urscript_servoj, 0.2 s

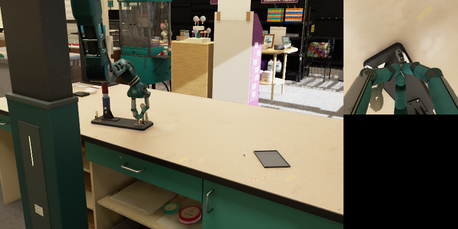R joints -27 10 81 -39 -80 -103, 443 109 70, 0 0 -100, -69 73 0, 2, tips 0 -8 152, 9 5 152, -7 4 153. Torso joints 789. Base. Camera -717 -969 543, 76 58 -28, 60 -80 -1
servoj([-0.4697, 0.1690, 1.4167, -0.6755, -1.4016, -1.8041])
rq_move(252)
set_thumb([0.000, -0.008, 0.152])
set_index([0.009, 0.005, 0.152])
set_middle([-0.007, 0.004, 0.153])
set_torso([0.789])
set_base([0.000, 0.000, 0.0000])

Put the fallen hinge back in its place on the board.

servoj([-0.4672, 0.1711, 1.4097, -0.6756, -1.3961, -1.8030])
rq_move(255)
set_thumb([0.000, -0.006, 0.151])
set_index([0.007, 0.004, 0.151])
set_middle([-0.004, 0.003, 0.151])
